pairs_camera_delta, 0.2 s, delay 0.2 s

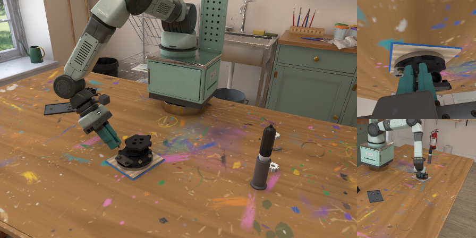R -204 77 888, 55 80 22, 29 -43 86, 11. Camera 545, 3 -88 -47

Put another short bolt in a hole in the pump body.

position x=+2 y=+4 z=+2 rotation rx=+0.0 ry=+0.0 rz=+0.1 grip=-11
